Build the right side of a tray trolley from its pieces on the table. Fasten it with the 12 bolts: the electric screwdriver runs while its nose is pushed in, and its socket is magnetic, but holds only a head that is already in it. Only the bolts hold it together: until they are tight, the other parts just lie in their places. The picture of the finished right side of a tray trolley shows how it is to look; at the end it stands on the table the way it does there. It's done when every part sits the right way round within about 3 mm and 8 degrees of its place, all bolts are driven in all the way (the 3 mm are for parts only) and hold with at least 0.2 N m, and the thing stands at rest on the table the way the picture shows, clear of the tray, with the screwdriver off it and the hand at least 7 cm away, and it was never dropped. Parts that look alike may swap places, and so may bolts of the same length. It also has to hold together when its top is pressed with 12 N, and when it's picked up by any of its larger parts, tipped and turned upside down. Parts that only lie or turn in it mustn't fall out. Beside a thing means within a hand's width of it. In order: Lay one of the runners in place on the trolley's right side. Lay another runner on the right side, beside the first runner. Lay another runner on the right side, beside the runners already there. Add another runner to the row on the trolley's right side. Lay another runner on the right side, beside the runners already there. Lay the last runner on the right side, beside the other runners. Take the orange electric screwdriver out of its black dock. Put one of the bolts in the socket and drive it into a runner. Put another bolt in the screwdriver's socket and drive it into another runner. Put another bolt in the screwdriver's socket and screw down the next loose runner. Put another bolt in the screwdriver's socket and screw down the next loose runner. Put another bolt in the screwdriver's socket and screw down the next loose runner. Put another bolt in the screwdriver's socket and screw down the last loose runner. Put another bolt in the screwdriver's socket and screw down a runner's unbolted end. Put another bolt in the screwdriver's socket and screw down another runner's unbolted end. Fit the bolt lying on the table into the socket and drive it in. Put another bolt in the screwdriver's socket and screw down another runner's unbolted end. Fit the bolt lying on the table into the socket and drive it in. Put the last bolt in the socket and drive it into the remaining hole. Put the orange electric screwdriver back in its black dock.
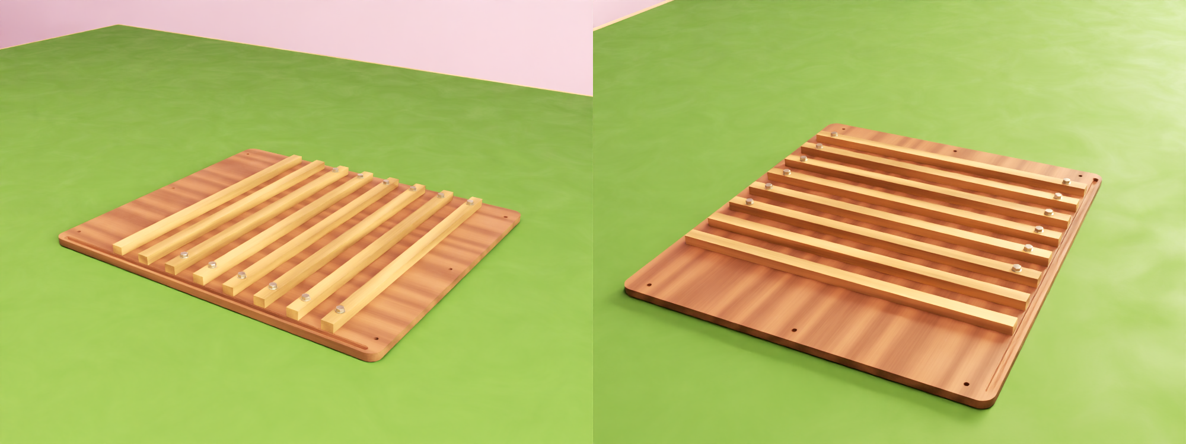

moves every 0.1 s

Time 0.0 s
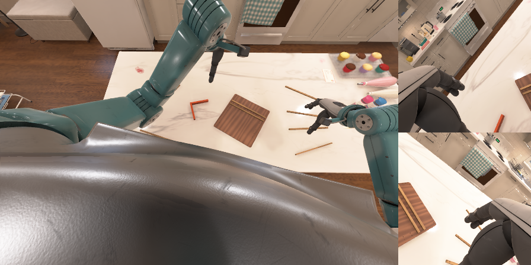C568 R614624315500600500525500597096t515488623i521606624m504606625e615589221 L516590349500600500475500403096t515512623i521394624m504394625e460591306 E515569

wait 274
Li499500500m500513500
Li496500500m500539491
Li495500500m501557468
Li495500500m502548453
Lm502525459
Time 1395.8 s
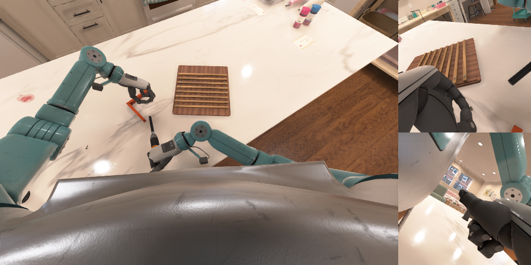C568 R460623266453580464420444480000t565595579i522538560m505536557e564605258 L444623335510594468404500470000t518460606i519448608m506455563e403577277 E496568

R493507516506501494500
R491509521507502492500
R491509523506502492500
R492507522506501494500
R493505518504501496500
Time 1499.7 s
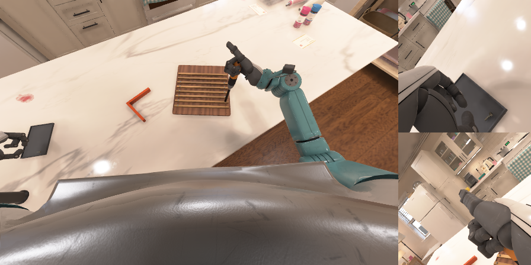C568 R518581336405499468469495595000t564596579i522538559m505535557e590598260 L331625285500600500497500400002t518466606i518440608m507457574e372556210 E496568

R500503500
hold
R500504500
hold
hold
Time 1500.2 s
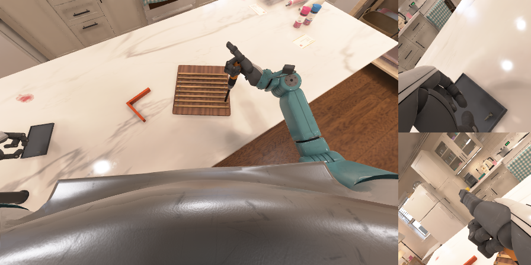C568 R518581336405499468469495595000t564596579i522538559m505535557e590598260 L331625285500600500497500400002t518466606i518440608m507457574e372556210 E496568

hold
hold
hold
hold
hold
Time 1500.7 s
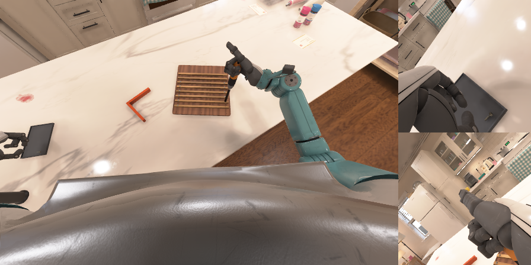C568 R518581336405499468469495595000t564596579i522538559m505535557e590598260 L331625285500600500497500400002t518466606i518440608m506457574e372556210 E496568

R500504500
hold
hold
hold
hold
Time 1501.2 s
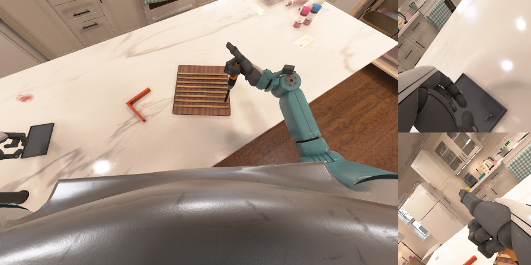C568 R518582336405499468469495595000t564596579i522538559m505535557e590598260 L331625285500600500497500400002t518466606i518440608m507457574e372556210 E496568

R500504500
hold
hold
hold
hold
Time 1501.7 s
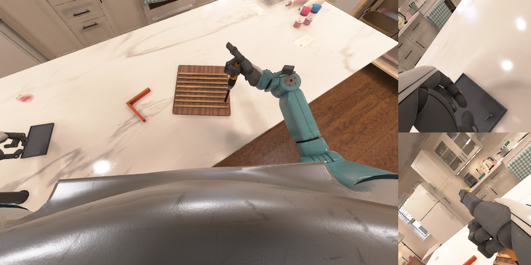C568 R518582336405499468469495595000t564596579i522538559m505535557e590598260 L331625285500600500497500400002t518466606i518440608m507457574e372556210 E496568

hold
R500504500
hold
hold
hold
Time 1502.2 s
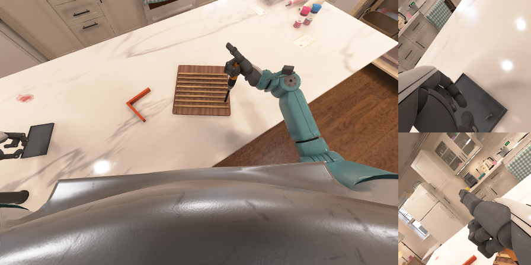C568 R518582336405499468469495595000t564596579i522538559m505535557e590598260 L331625285500600500497500400002t518466606i518440608m507457574e372556210 E496568

R500504500
hold
hold
hold
hold
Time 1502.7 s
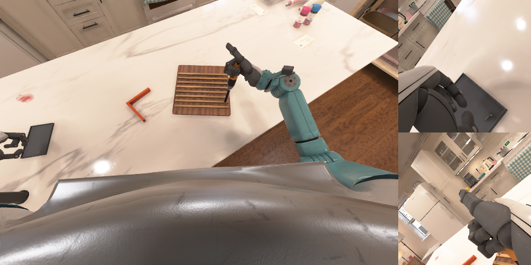C568 R518582336405499468469495595000t564596579i522538559m505535557e590598260 L331625285500600500497500400002t518466606i518440608m507457574e372556210 E496568

hold
hold
hold
hold
hold
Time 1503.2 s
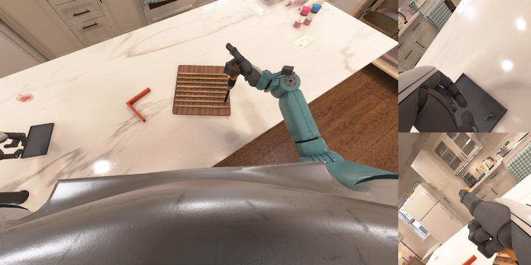C568 R518582336405499468469495595000t564596579i522538559m505535557e590598260 L331625285500600500497500400002t518466606i518440608m507457574e372556210 E496568

R500504500
hold
hold
hold
hold
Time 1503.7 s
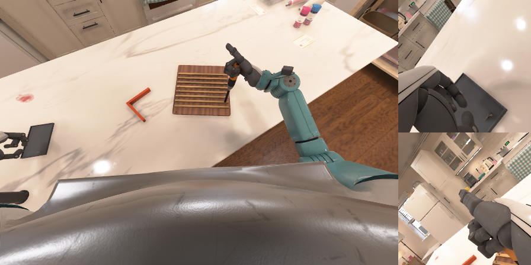C568 R518583336405499468468495595000t564596579i522538559m505535556e590598260 L331625285500600500497500400002t518466606i518440608m507457574e372556210 E496568

hold
R501504500
hold
hold
hold
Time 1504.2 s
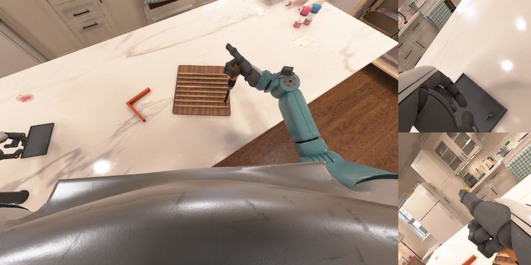C568 R518583336405500468468495595000t565596579i522538559m505536557e590598260 L331625285500600500497500400002t518466606i518440608m507457574e372556210 E496568

hold
hold
hold
hold
hold
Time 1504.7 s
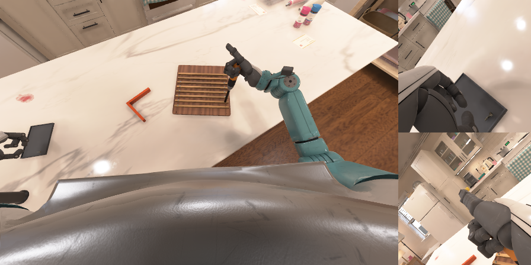C568 R518583336405500469469495595000t565596579i522538559m505536557e590598260 L331625285500600500497500400002t518466606i518440608m507457574e372556210 E496568

Re475508495
R501503500
R500502499499500501500
R503501495502500502500
R508501488506500505500
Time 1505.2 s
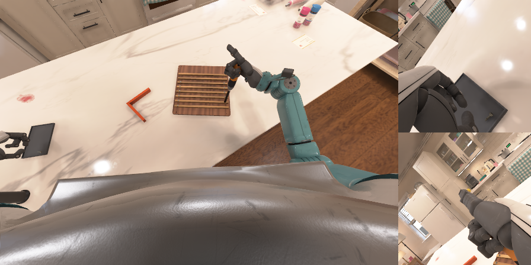C568 R519583336405499469469493595000t565596579i522538559m505536557e584601258 L331626285500600500497500400002t518466606i518440608m507457574e372556210 E496568

R512502482509500508500
R515504478512499510500
R516506477513499510500
R515508477513500510500
R513508479512500509500
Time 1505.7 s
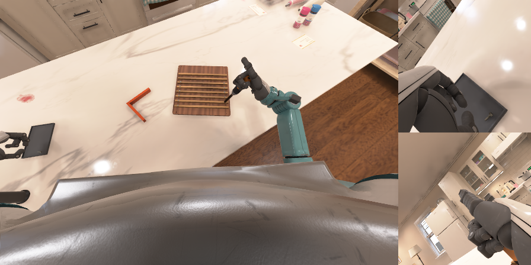C568 R524585324406492467471468590000t565596579i522538559m505536557e578606248 L330627283500600500498500400002t518466606i518440608m506457574e371557209 E496568

R510507485508499507500
R507504492504499504500
R504499496502499502500
R502493497
R501486497
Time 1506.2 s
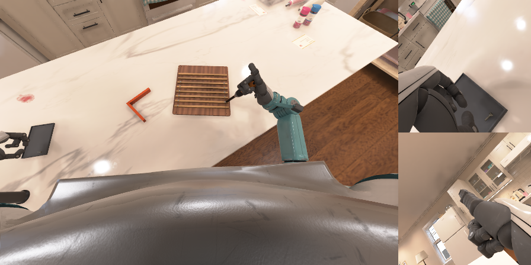C568 R530583319407489466474458587000t565596579i522538559m505535557e578605245 L331626285500600500497500400002t518466606i518440608m506457574e372556210 E496568

R501482497
R501481498
R501485500
R500492500
hold
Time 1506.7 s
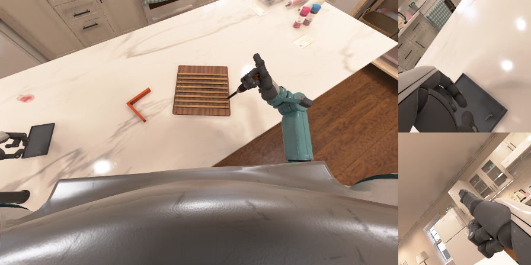C568 R530576319407489466473459587000t565596579i522538559m505535557e580605245 L331626285500600500497500400002t518466606i518440608m507457574e372556210 E496568

hold
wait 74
Lt500499500i500501500
L502504499t500498499i500502499
L504509498t500496498i500504498m500500497
L506515497500499501500t500495498i501505498
